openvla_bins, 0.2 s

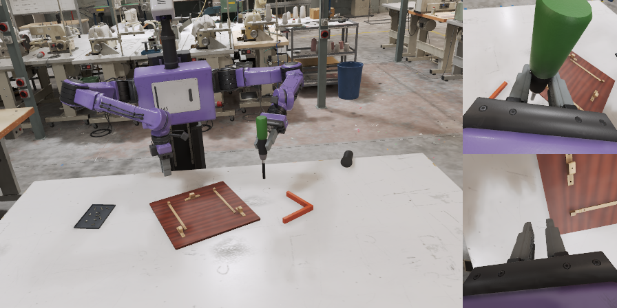R -248 65 1510, 7 90 44, 39 38 -84, 22. L 107 -31 1347, -39 80 -45, -87 -16 47, 31. Base. Camera 1562, -7 -90 -43

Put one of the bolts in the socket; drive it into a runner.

132 127 128 128 128 128 61 132 127 130 127 127 128 0 128 128 128
